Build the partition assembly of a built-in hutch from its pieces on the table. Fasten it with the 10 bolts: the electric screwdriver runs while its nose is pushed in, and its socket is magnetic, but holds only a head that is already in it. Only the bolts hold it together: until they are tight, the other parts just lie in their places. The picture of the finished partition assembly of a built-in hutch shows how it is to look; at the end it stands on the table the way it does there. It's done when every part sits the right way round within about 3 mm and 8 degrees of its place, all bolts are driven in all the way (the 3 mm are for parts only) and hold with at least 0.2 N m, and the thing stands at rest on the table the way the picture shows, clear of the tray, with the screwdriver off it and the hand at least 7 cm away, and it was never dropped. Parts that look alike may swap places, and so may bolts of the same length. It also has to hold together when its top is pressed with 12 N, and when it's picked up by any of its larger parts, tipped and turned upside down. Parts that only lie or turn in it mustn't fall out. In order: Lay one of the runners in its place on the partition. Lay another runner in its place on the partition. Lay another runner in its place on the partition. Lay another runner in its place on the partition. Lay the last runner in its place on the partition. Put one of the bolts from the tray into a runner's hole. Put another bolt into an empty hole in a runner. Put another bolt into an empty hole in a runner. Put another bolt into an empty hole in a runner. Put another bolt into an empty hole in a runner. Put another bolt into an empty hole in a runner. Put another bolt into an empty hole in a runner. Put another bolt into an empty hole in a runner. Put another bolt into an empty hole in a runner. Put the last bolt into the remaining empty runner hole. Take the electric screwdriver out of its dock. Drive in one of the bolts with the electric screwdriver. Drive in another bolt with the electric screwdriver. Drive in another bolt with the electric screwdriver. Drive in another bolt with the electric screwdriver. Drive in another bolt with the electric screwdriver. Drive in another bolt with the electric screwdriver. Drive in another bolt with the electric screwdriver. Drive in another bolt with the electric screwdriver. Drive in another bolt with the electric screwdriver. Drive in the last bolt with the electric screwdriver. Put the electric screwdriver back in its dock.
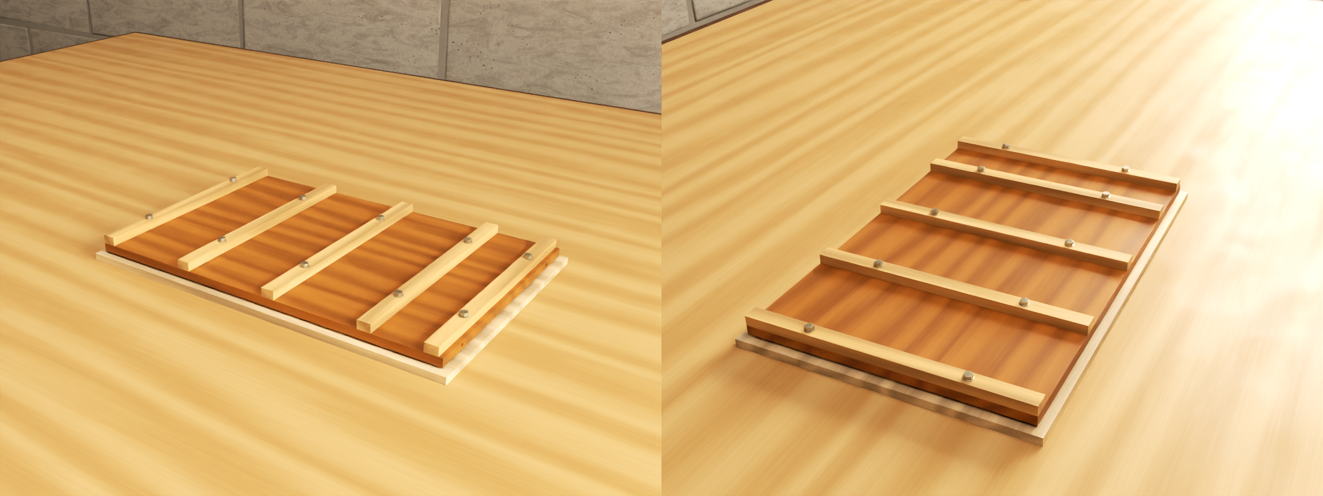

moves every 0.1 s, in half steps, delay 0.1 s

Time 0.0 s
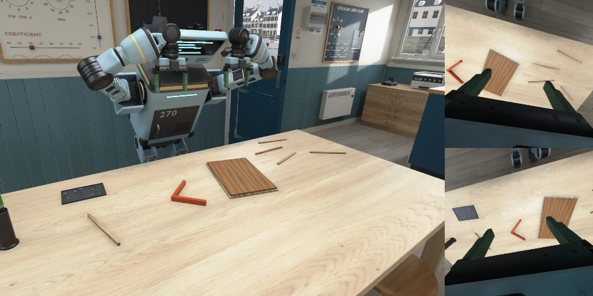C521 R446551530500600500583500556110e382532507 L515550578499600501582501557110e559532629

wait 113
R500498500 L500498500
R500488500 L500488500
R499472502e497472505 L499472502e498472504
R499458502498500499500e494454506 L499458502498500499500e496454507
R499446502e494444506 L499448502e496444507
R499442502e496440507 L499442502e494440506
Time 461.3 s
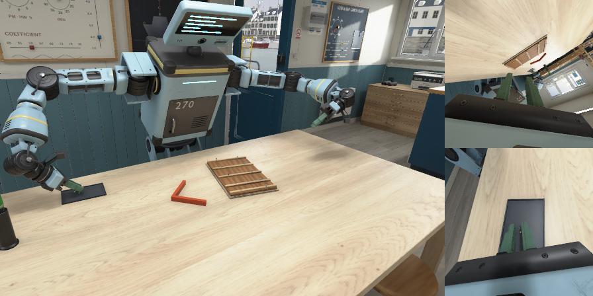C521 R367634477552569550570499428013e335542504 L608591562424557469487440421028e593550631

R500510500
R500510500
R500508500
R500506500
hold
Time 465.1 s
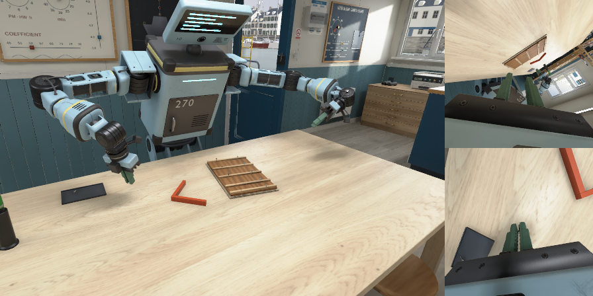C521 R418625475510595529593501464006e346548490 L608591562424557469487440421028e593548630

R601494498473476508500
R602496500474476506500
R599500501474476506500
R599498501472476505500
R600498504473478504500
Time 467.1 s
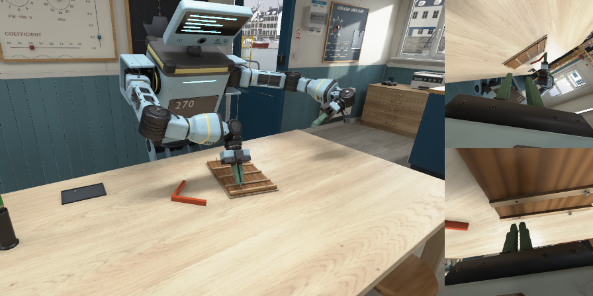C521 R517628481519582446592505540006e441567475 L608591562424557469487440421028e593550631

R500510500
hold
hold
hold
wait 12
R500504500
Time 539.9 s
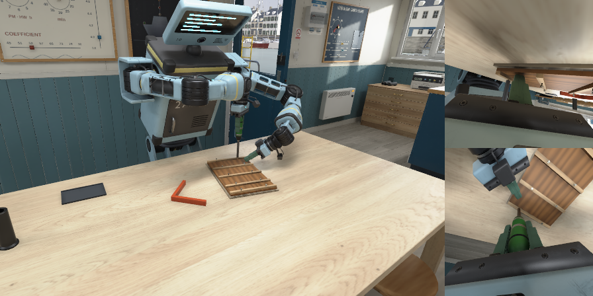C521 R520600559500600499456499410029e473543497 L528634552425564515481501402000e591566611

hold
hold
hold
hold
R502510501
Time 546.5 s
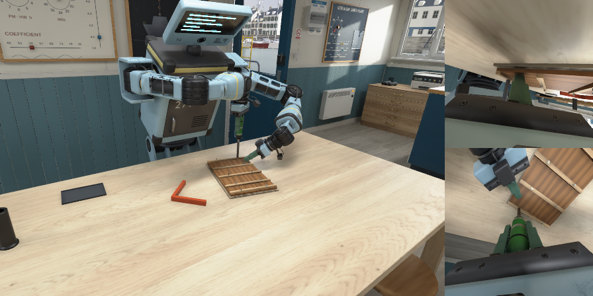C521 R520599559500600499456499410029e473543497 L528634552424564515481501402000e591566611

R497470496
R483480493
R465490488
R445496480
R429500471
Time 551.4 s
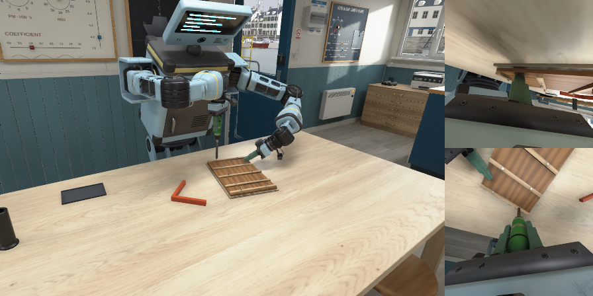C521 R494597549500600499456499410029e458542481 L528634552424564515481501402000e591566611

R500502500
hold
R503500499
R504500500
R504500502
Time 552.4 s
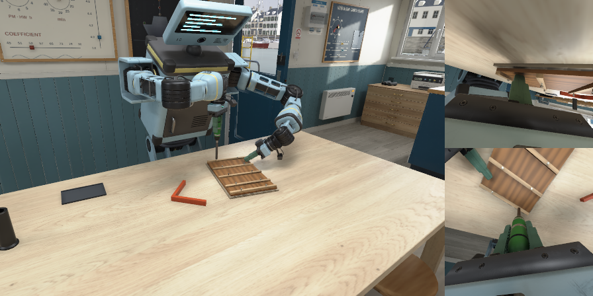C521 R494598550500600499456499410029e458543482 L528634552424564515481501402000e591566611

R500498496
R502498496
R505498496
R505498498
R506498501
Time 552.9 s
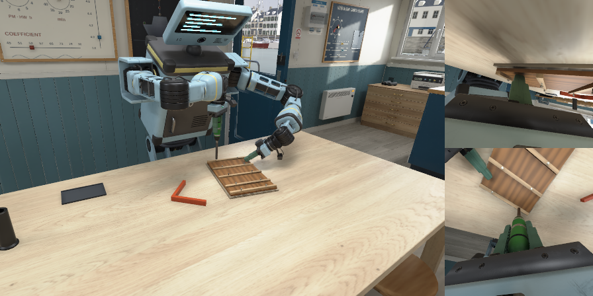C521 R494598549500600500457500410029e457543481 L528634552424564515481501402000e591566611

R504498502
R501498503
R499498502
R499498502
hold
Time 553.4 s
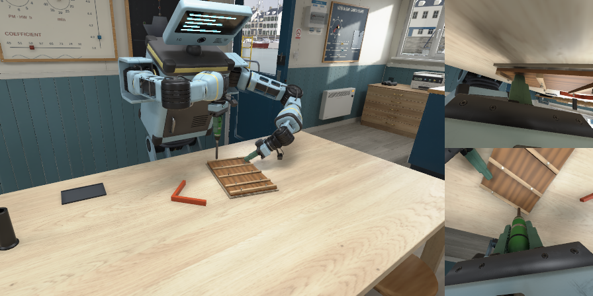C521 R494597550499600499456499410029e458543482 L528634552424564515481501402000e591566611

R498498499
hold
R503498499
hold
hold
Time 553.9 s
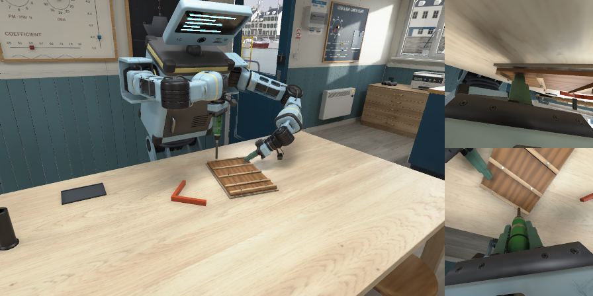C521 R494597550500600499456499410029e458543481 L528634552424564515481501402000e591566611

R500500500
hold
hold
hold
hold
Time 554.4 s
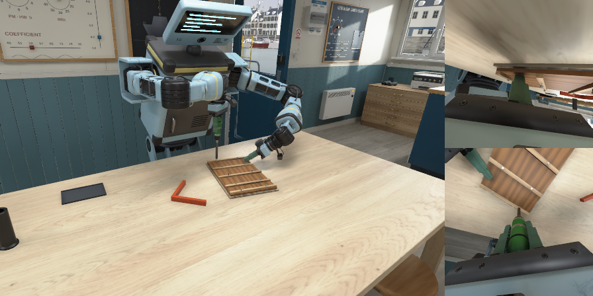C521 R494597550500600499456499410029e458543482 L528634552424564515481501402000e591566611

hold
hold
R500500500
R500504500
R500506500
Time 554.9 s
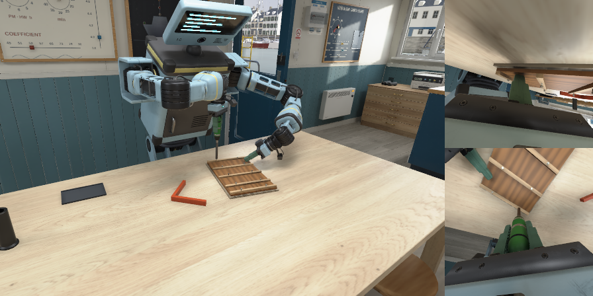C521 R494597550500600499456499410029e458543482 L528634552424564515481501402000e591566611

R503506499
R503508499
R501510498
R501510498
R501510498
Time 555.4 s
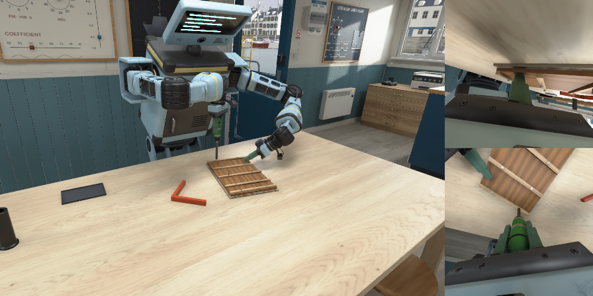C521 R494598550500600499457499410029e458544482 L528634552424564515481501402000e591566611

R502510501
hold
hold
R501510498
hold
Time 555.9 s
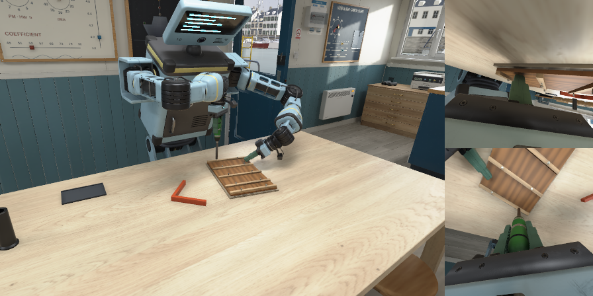C521 R494599550500600499456499410029e458544482 L528634552424564515481501402000e591566611

hold
hold
R501510498
hold
hold
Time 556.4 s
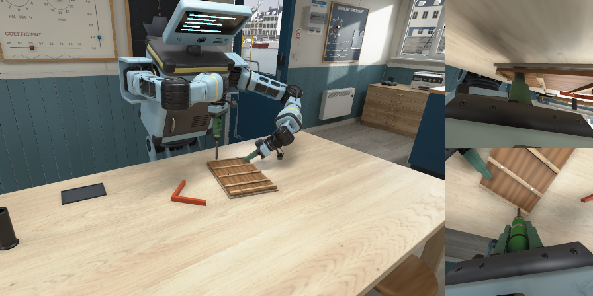C521 R494599550500600499457499410029e458544482 L528634552424564515481501402000e591566611

R500510500
hold
hold
hold
R501510498
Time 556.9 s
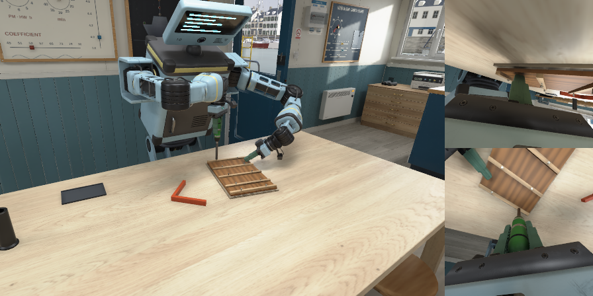C521 R494599550500600499457499410029e458544482 L528634552424564515481501402000e591566611

hold
hold
R501510498
hold
hold
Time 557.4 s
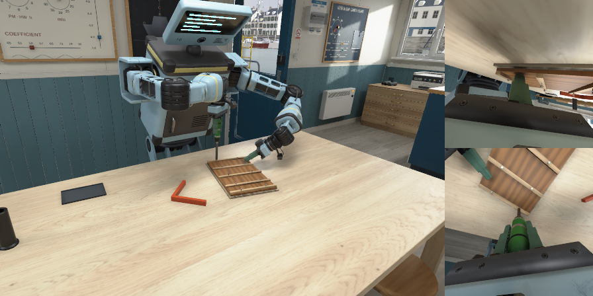C521 R494599550500600499457499410029e458544482 L528634552424564515481501402000e591566611

R501510498
hold
hold
R501510498
hold
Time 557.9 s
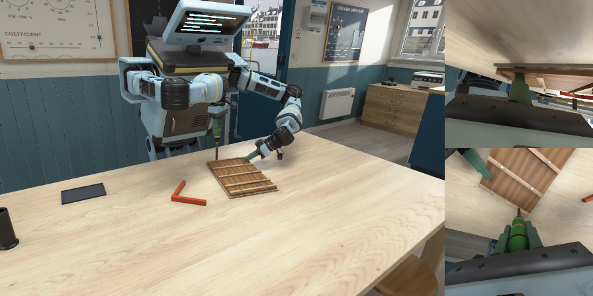C521 R494599550500600499457499410029e458544481 L528634552424564515481501402000e591566611

hold
R500510500
hold
hold
R501510498
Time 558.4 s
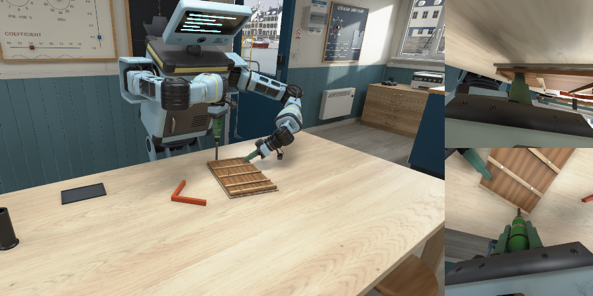C521 R494600550500600499456499410029e458544482 L528634552425564515481501402000e591566611

hold
R501510498
hold
hold
hold
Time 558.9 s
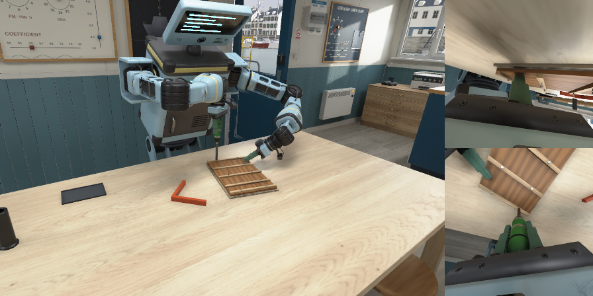C521 R494600550500600499457499410029e458544481 L528634552425564515481501402000e591566611

hold
hold
R500510500
hold
hold
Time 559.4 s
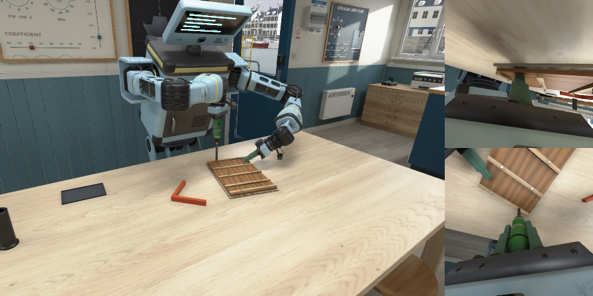C521 R494600550500600499456499410029e458544482 L528634552425564515481501402000e591566611

hold
R501510498
hold
hold
hold
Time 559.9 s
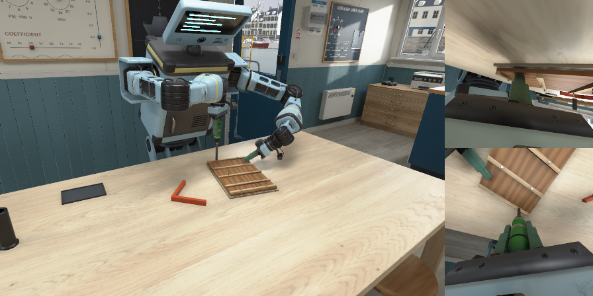C521 R494600550500600499457499410029e458545481 L528634552425564515481501402000e591566611

hold
hold
hold
hold
hold
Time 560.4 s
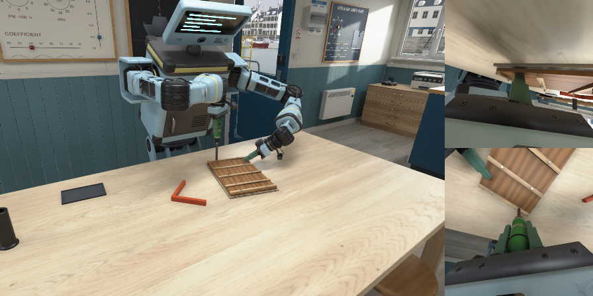C521 R494600550500600499457499410030e458545481 L528634552425564515481501402000e591566611

hold
hold
hold
hold
hold
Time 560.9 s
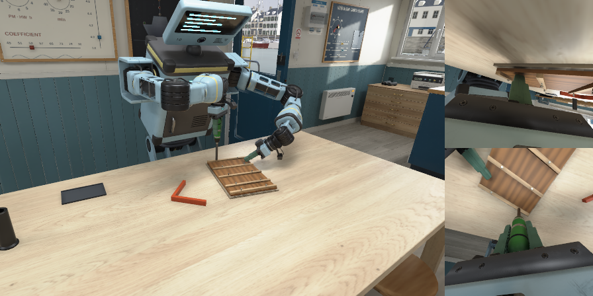C521 R494600550500600499457499410030e458545481 L528634552425564515481501402000e591566611

hold
hold
hold
R501506498
R501500498
R502488501
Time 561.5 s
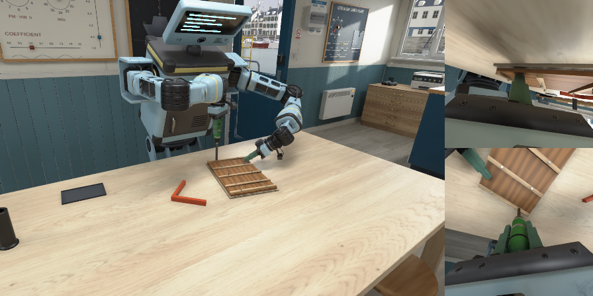C521 R494600550500600499457499410030e458545481 L528634552424564515481501402000e591566611

R502478501
R503470499
R505470491
R512482470
R520494450
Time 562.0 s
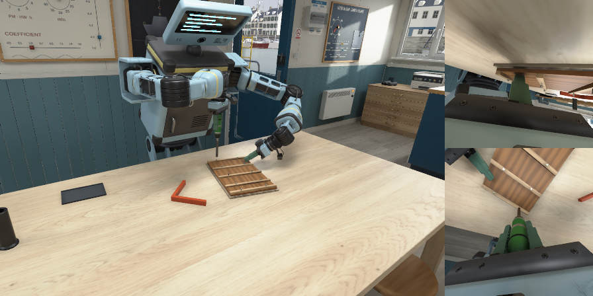C521 R494594549500600499457499410030e458541481 L528634552424564515481501402000e591566611

R525502432e461498475
R529508425
R524512438
R517512459
R510506481
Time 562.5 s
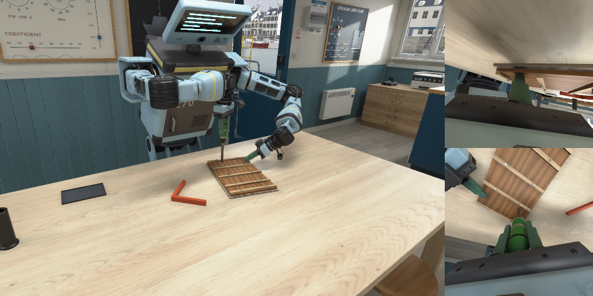C521 R500595533500600500456500410030e449542476 L528634552424564515481501402000e590566611

R503502495
hold
R500500500
hold
hold
hold
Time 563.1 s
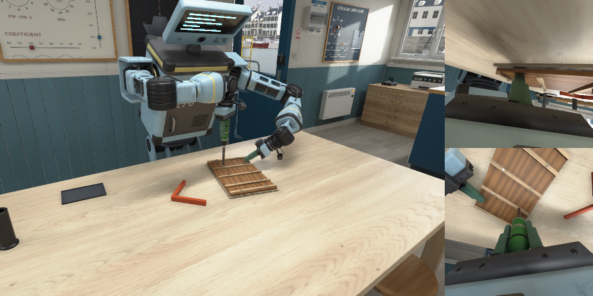C521 R502596530500600499457499410030e448542475 L528634552424564515481501402000e590566611

hold
hold
hold
hold
hold
